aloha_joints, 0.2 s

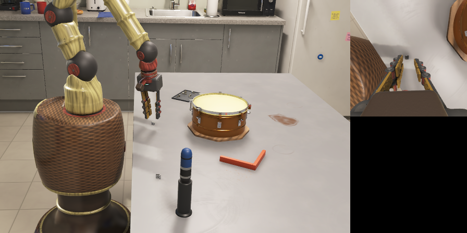R joints 26 -25 44 124 18 38 -103, 321 -84 61, 9 17 -98, 88 -47 1, 31. Torso joints 67. Base. Camera 264 -1623 694, 9 92 -39, 100 -8 3
[0.457, -0.443, 0.766, 2.172, 0.316, 0.667, -1.799, 0.24, 0.067, 0.000, 0.000, 0.000]

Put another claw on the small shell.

[0.454, -0.435, 0.793, 2.178, 0.332, 0.628, -1.809, 0.24, 0.067, 0.000, 0.000, 0.000]
